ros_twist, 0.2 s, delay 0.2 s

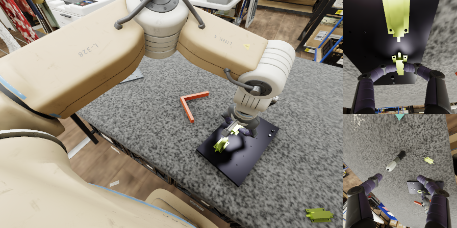R 393 -371 311, 34 1 -94, -82 50 -29, 80, tips 0 -49 146, 0 48 146. L 466 -6 24, 32 -8 -94, 25 97 1, 9, tips 0 14 130, 0 -12 130. Base. Head 33 51. Camera 102 39 459, 53 34 -78, 54 -84 0

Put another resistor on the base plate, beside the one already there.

right_twist: {linear: {x: 0.000, y: 0.000, z: 0.000}, angular: {x: 0.00, y: 0.00, z: 0.00}}
right_gripper: {position: 0.080}
right_thumb: {thumb_x: 0.000, thumb_y: 0.000, thumb_z: 0.000}
right_index: {index_x: 0.000, index_y: 0.000, index_z: 0.000}
left_twist: {linear: {x: 0.000, y: 0.001, z: -0.015}, angular: {x: 0.00, y: 0.00, z: 0.00}}
left_gripper: {position: 0.000}
left_thumb: {thumb_x: 0.000, thumb_y: 0.000, thumb_z: 0.000}
left_index: {index_x: 0.000, index_y: 0.000, index_z: 0.000}
cmd_vel: {linear: {x: 0.000, y: 0.000}, angular: {z: 0.00}}
head: {pan: 0.00, tilt: 0.00}
